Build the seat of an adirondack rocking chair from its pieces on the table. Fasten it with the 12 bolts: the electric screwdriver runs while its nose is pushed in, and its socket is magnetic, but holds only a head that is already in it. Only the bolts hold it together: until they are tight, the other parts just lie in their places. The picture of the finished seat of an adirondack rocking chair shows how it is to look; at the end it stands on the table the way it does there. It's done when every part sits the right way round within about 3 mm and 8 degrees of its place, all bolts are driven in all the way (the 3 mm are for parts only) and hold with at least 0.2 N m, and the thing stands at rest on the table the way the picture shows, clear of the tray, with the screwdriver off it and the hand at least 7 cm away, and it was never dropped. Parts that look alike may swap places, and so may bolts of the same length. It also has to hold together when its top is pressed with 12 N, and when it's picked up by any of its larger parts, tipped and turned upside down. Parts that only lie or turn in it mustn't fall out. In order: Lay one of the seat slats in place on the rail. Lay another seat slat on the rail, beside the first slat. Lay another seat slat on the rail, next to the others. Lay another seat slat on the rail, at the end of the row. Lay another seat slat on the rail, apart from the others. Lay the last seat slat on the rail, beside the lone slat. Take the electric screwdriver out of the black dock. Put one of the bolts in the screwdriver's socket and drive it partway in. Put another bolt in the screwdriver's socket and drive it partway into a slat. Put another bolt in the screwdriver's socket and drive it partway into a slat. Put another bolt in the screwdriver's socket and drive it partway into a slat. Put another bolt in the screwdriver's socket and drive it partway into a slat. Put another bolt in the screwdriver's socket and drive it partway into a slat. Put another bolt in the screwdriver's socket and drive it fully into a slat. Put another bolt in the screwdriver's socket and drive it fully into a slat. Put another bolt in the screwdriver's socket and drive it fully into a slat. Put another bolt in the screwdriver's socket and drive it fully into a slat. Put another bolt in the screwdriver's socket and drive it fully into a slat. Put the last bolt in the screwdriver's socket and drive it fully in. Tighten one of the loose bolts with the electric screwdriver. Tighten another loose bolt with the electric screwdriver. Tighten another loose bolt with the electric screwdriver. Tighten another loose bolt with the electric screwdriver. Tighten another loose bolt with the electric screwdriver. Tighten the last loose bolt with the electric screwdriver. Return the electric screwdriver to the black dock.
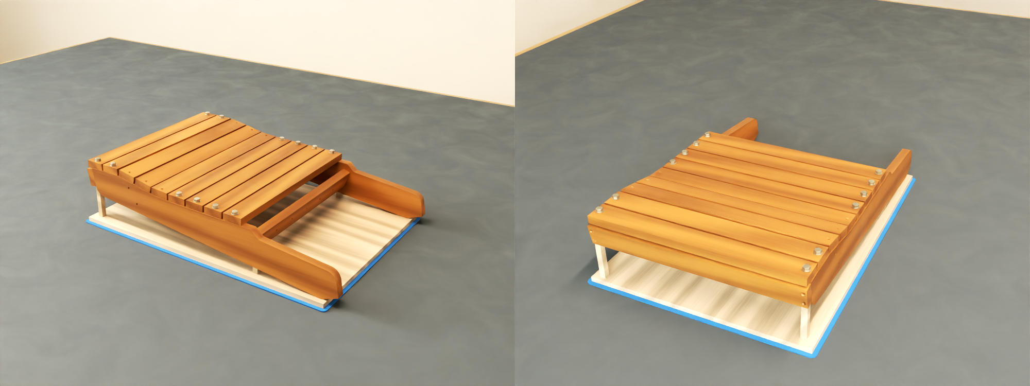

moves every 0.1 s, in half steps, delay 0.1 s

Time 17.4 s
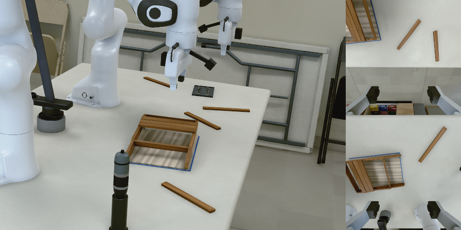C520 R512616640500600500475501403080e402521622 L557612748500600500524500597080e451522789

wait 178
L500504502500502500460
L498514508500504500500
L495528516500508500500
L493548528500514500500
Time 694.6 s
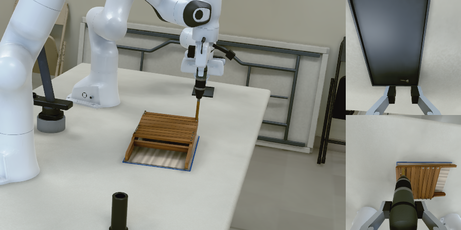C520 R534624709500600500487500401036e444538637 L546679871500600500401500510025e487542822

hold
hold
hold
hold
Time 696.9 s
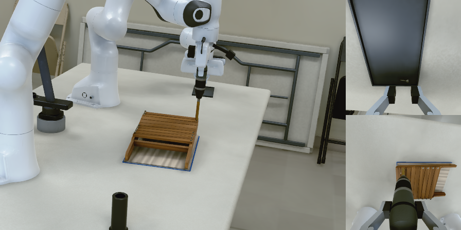C520 R534624709500600500486500401036e444538637 L546679871500600500401500510025e487542822

hold
R500508500
hold
hold
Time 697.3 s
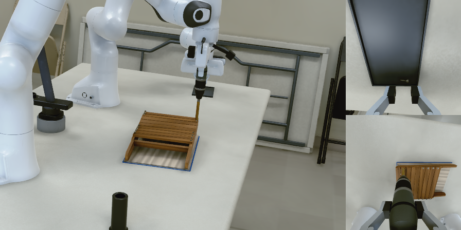C520 R534625709500600500487500401036e444539637 L546679871500600500401500510025e487542822

hold
hold
R500506498
R500508498
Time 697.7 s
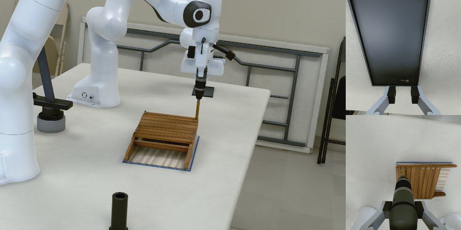C520 R534625709500600500487500401036e444539637 L546679871500600499401500510025e487542822

hold
hold
hold
R498508500
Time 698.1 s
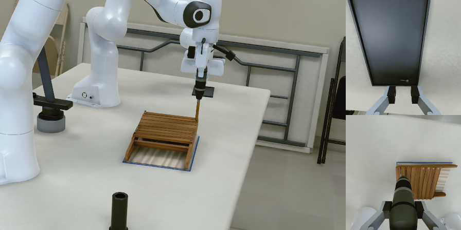C520 R534625709500600501487501401036e444539637 L546679871500600499401500510025e487542822

hold
hold
R500508500
hold
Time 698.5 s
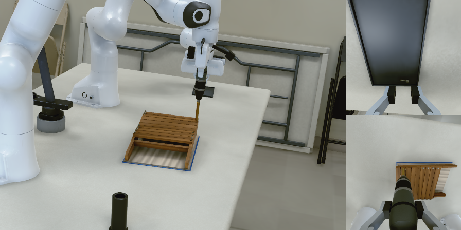C520 R534625709500600500487500401036e444538637 L546679871500600499401500510025e487542822

hold
hold
hold
R500508500
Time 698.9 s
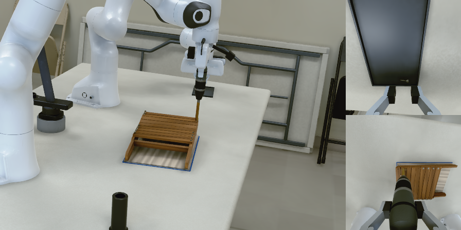C520 R534625709500600500487500401036e444539637 L546679871500600500401500510025e487542822

hold
hold
R498508500
R500508500
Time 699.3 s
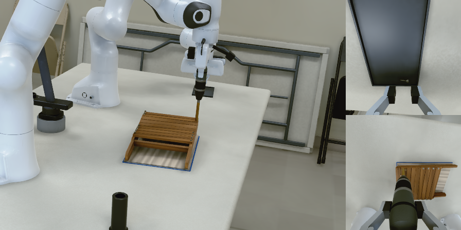C520 R534625709500600500487500401036e444539637 L546679871500600500401500510025e487542822

hold
R500508498
hold
hold
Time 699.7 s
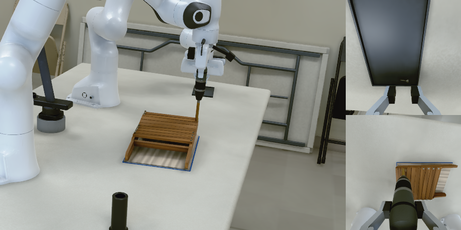C520 R534626709500600500487500401036e444539637 L546679871500600500401500510025e487542822

hold
hold
hold
hold
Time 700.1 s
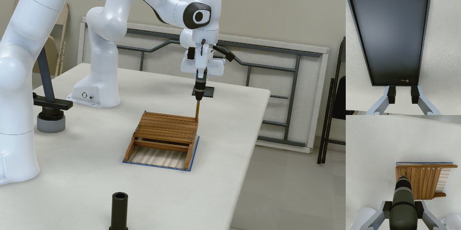C520 R534626709500600500487500401036e444539637 L546679871500600499401500510025e487542822

hold
hold
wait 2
R500504500
R500500500
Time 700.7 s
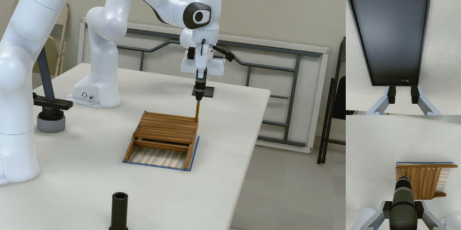C520 R534626709500600500487500401036e444539637 L546679871500600500401500510025e487542822

R500498500
hold
hold
hold
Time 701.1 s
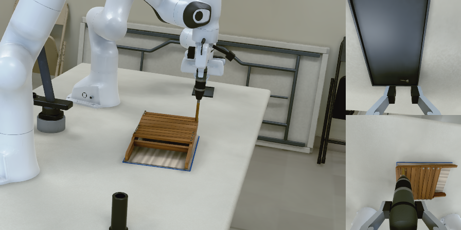C520 R534625709500600500487500401036e444539637 L546679871500600499401500510025e487542822

hold
hold
hold
hold
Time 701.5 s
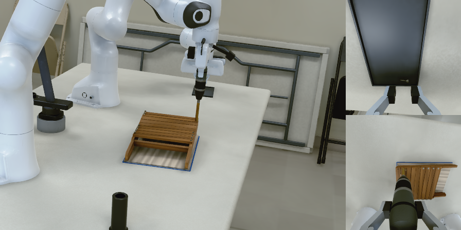C520 R534625709500600500487500401036e444539637 L546679871500600500401500510025e487542822

hold
hold
hold
hold
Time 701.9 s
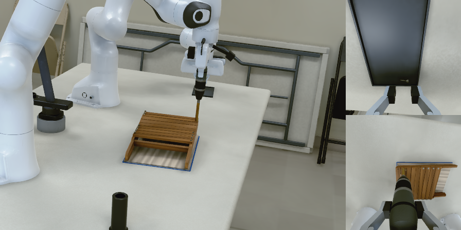C520 R534625709500600500487500401036e444539637 L546679871500600499401500510025e487542822

hold
hold
hold
hold
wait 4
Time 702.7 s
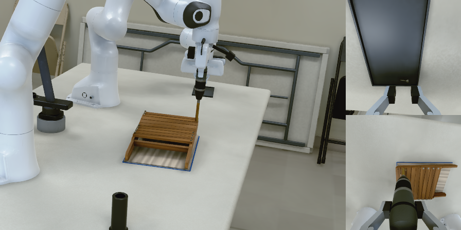C520 R534625709500600500487500401036e444539637 L546679871500600499401500510025e487542822

hold
hold
hold
hold
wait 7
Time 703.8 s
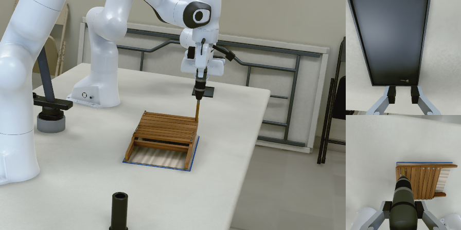C520 R534625709500600500487500401036e444539637 L546679871500600500401500510025e487542822

hold
hold
hold
hold
hold
